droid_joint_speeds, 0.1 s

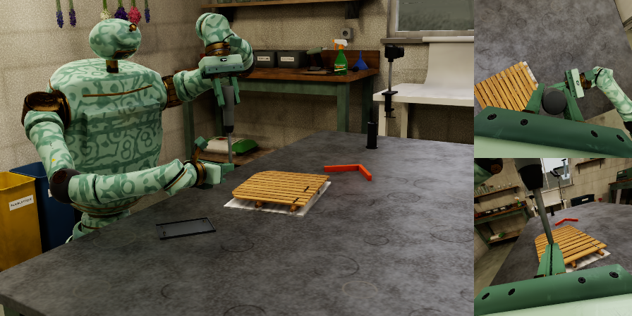R joints 73 18 -53 70 146 -69 125, 608 49 902, -8 99 -12, 100 8 0, 1. L joints 125 19 -75 82 127 -117 83, 614 56 1087, 40 -14 -91, -35 -94 0, 34. Torso joints 175. Base. Camera 1631 -921 1314, -69 68 -26, 71 71 -4

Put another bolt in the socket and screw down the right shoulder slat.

[-0.04, -0.02, 0.01, -0.04, 0.00, -0.02, -0.06, 1.00, 0.00, 0.00, 0.00, 0.00, 0.00, 0.00, 0.00, 0.78, 0.000, 0.000, 0.000, 0.00]
